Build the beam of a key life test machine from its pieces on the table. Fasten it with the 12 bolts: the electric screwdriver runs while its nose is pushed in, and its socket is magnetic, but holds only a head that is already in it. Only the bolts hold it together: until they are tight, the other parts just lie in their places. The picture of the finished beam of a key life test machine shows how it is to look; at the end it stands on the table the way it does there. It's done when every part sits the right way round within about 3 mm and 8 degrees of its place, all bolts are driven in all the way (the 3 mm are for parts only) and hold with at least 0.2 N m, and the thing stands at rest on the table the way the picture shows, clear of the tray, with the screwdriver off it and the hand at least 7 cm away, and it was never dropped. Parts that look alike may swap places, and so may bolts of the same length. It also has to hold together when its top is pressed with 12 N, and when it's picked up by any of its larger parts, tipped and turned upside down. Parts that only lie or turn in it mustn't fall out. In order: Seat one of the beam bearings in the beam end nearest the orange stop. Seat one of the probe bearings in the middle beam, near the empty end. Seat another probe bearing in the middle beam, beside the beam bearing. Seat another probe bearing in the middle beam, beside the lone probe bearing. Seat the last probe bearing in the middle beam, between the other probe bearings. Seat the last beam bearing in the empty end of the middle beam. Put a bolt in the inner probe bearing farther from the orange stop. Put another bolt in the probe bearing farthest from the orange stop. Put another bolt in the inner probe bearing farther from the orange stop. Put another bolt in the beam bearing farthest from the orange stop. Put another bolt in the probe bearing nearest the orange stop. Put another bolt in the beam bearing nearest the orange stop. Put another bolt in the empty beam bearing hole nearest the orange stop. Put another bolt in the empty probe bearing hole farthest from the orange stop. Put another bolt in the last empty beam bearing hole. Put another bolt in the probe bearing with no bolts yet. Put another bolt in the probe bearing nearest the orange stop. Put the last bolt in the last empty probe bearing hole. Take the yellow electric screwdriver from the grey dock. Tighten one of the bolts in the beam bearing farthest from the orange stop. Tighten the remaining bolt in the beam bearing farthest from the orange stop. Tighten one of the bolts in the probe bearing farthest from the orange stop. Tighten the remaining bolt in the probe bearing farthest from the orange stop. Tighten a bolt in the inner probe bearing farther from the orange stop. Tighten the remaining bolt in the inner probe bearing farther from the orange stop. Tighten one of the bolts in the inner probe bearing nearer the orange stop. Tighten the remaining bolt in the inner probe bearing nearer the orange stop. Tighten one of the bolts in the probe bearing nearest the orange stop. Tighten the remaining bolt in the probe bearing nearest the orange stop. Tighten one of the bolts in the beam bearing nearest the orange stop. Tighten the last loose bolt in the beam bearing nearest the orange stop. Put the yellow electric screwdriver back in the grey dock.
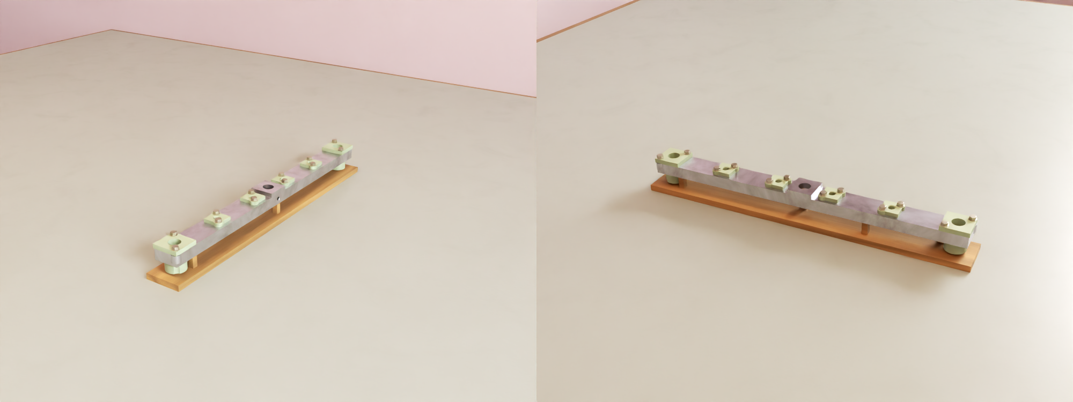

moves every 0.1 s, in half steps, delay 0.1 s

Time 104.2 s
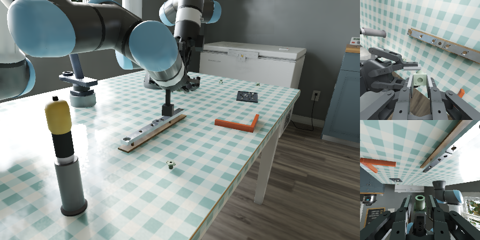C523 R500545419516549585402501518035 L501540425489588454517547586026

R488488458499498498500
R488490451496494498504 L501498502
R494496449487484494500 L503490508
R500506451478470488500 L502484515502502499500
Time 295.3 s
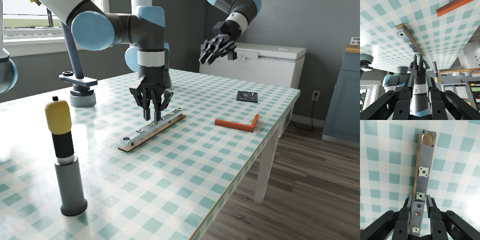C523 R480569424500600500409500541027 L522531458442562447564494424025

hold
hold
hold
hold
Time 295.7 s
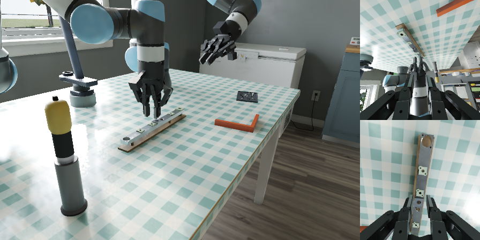C523 R480567424500600500409500541027 L522531458442562447564494424025

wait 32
R505498490500498500500
R512498474500496500500
R517496449500492500500
R524494426500486500507
R528494409500484500500
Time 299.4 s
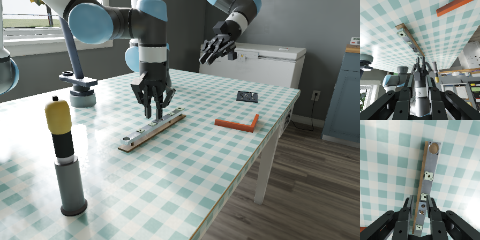C523 R482566418500600500407500537027 L522531458442562447564494424025

R525500401500484500500
R520500400498484501500
R515496401498484501500
R514494399500484500500
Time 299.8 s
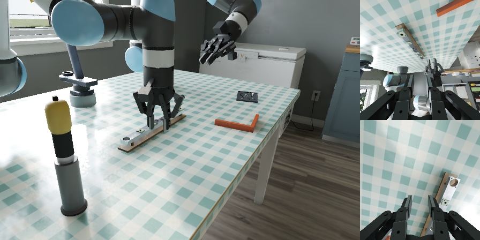C523 R488566397500600501403500526034 L522531458442562447564494424025

R511494397500484500504
R505494395497484499500
R502496397497484499500
R494498397498484501500
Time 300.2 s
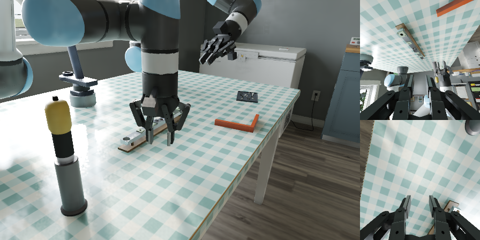C523 R490564374500600501401500513038 L522531458442562447564494424025

R489498396498484501500
R483498397499484498500
R478502401500484500503
R475500404498484501500
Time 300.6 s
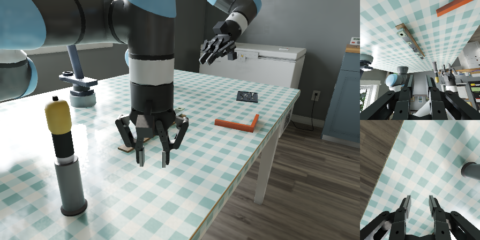C523 R488564351500600501400500500038 L522531458442562447564494424025

R474496406498484501500
R468492404497484499500
R463494407500484500500
R460494410500484500500
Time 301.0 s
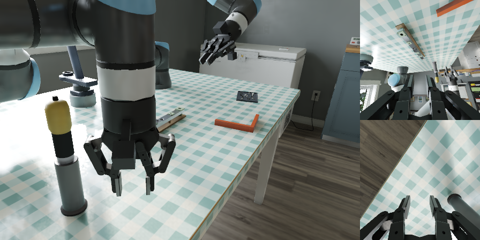C523 R482563330500600500401500488041 L522531458442562447564494424025

R456492412498486501505
R451494408498486501500
R449498407498484501500
R442500411500484500500
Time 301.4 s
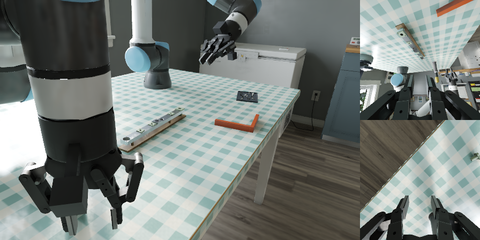C523 R472562309500600501403501476046 L522531458442562447564494424025

R438496416500486500500
R436498420498486501500
R436500420498484501500
R439502425498486501500
